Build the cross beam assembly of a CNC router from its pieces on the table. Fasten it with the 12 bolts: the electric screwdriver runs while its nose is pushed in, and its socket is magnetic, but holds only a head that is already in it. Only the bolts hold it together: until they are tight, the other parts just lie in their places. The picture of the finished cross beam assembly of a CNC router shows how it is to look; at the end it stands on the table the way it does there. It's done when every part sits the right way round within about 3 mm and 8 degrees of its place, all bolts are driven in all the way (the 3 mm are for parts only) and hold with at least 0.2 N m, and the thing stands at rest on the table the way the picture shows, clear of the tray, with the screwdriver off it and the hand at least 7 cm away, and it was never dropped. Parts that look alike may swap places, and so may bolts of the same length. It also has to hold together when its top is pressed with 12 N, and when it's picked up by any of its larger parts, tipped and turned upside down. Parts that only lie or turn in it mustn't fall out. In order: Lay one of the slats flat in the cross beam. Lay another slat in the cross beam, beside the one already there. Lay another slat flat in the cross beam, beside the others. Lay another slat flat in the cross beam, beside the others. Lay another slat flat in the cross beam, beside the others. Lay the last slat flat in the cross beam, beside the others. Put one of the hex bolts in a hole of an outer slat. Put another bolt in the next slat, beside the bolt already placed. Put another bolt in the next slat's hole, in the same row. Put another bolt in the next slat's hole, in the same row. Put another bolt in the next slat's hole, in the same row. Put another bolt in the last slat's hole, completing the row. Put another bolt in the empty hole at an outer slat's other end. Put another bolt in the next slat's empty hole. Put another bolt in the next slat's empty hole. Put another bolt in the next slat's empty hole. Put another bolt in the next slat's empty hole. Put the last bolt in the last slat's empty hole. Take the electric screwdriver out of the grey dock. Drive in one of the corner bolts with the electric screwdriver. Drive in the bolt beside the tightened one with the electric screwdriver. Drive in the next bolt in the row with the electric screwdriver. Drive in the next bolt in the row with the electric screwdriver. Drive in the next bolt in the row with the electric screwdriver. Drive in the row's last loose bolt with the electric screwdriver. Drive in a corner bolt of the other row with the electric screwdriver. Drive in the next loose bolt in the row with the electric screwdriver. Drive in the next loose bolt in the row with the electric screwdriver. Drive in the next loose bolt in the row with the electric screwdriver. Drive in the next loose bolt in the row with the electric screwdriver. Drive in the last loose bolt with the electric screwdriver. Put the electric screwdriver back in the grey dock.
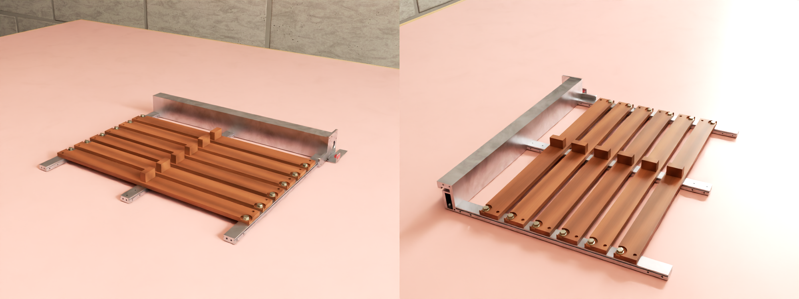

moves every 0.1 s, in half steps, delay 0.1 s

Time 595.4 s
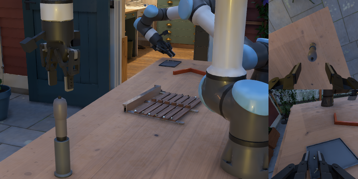C517 R560619809568558455440508420020 L456568476500600500429500570062

R500502500
hold
hold
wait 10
R500502500500500500490
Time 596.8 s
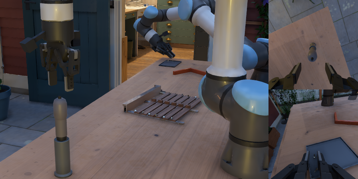C517 R560620809568558455441508420020 L456568476500600500429500570062

R499504498
R501508497
R503508496
R503508496
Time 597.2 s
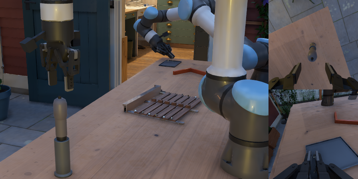C517 R560621808568557455441508420010 L456568476500600500429500570062

R503508496
R504510498
R502508499
R500506500
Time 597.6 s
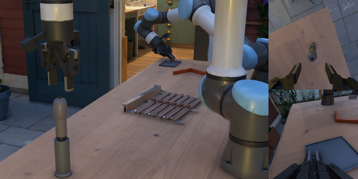C517 R561623808568558455441508420010 L456568476500600500429500570062

R500506500
R502504499
R502504499
R502504499
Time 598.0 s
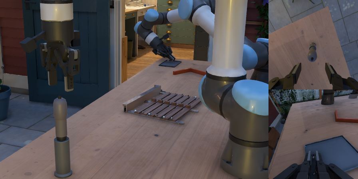C517 R561624808568557455441508420010 L456568476500600500429500570062

R502504499
R502504499
hold
R500500500
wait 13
R500500500500500500490
hold
hold
hold
hold
